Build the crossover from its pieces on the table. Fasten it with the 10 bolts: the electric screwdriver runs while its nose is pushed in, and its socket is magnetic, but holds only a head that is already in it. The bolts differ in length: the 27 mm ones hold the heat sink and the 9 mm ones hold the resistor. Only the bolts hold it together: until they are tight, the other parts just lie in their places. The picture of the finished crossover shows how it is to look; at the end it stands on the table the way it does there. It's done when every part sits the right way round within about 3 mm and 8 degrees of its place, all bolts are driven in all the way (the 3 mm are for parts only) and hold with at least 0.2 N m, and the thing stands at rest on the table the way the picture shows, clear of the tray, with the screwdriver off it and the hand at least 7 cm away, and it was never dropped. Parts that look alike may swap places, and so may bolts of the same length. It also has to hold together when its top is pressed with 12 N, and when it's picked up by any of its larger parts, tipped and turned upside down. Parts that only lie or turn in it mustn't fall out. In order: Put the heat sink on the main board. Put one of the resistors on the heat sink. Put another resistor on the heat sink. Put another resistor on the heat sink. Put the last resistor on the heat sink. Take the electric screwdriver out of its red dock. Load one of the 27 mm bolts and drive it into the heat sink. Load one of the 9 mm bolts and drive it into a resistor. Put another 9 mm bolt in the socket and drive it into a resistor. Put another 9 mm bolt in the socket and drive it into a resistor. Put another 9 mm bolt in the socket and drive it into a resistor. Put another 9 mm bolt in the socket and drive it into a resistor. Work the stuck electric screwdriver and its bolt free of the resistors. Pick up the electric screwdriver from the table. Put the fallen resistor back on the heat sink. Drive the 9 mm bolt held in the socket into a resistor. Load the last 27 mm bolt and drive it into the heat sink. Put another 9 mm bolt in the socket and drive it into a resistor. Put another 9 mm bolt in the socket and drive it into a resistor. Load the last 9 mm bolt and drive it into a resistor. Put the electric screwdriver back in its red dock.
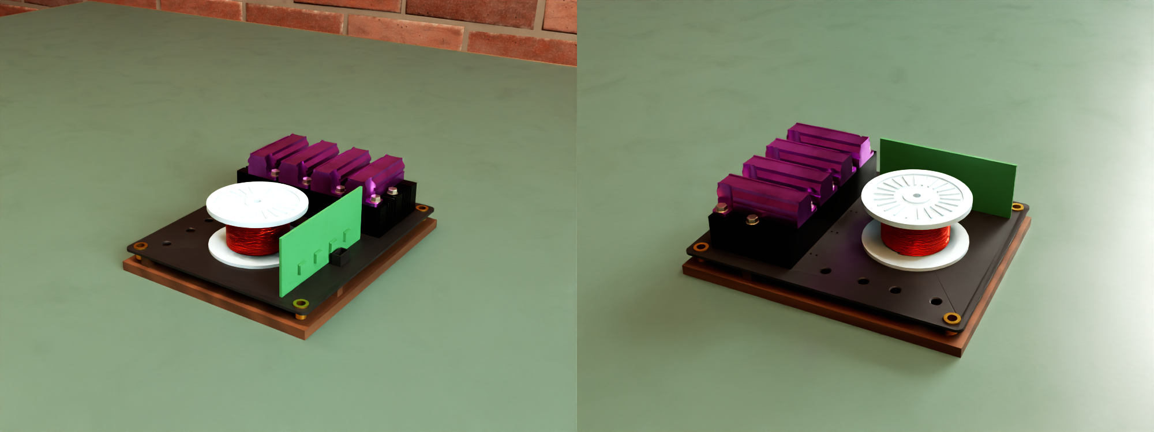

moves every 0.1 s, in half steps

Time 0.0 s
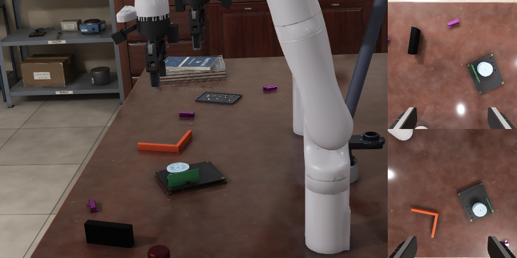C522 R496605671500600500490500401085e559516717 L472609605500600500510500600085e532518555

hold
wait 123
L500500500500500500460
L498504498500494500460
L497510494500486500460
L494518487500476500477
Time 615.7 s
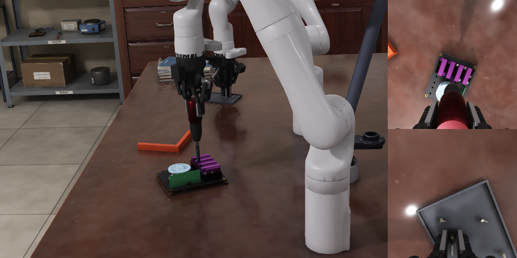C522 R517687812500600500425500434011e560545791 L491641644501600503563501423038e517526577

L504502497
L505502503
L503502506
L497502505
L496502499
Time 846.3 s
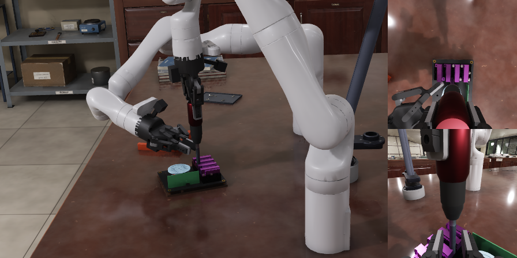C522 R486669647579524443441500419024e474614740 L491642643505600501528500404037e514527577

L500500502500540500500
L500500500502542500500
L500500500502542500500
L500500500500540500500
L500500500500536498500
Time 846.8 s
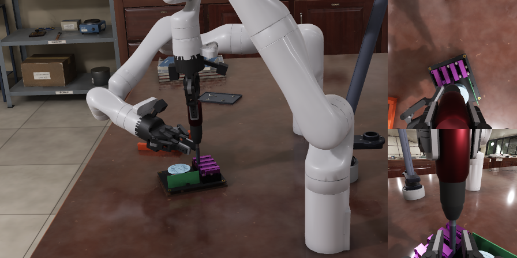C522 R486669647579524443441500419024e474614740 L491642643505600499487500401037e511529576

L500500500502528498500
L500500500502520498500
L502500500500512500500
hold
L500500500
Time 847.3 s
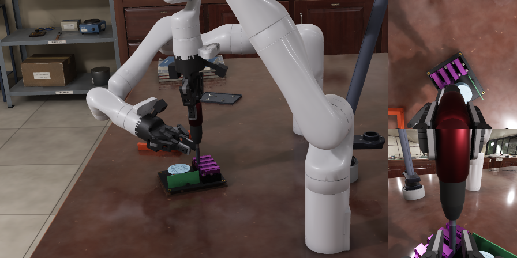C522 R486669647579524443441500419024e474614740 L491642643504600498471500404037e510529576

Le489504496
hold
L500500500
hold
hold
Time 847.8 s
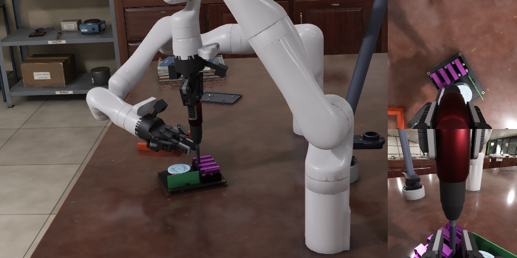C522 R486669647579524443441500419024e474614740 L491642643504600498472500404037e509530575

hold
hold
hold
hold
hold
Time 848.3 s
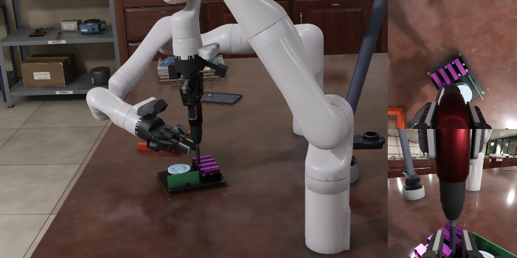C522 R486669647579524443441500419024e474614740 L491642643504600498472500404037e509530575

hold
hold
hold
hold
hold
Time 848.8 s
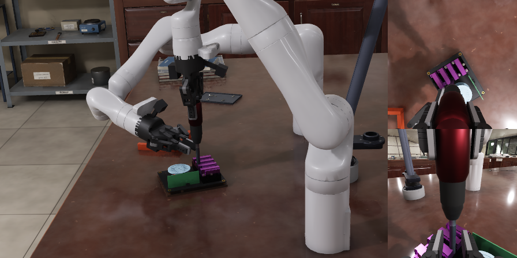C522 R486669647579524443441500419024e474614740 L491642643504600498472500404037e509530575

hold
hold
hold
hold
hold
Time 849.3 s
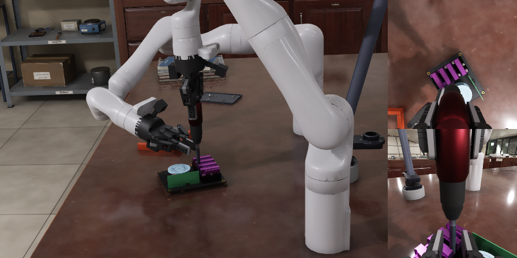C522 R486669647579524443441500419024e474614740 L491642643504600498472500404037e509530575

hold
hold
hold
hold
hold
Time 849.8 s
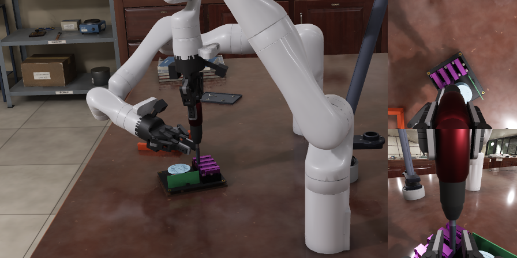C522 R486669647579524443441500419024e474614740 L491642643504600498472500404037e509530575

hold
hold
hold
hold
hold
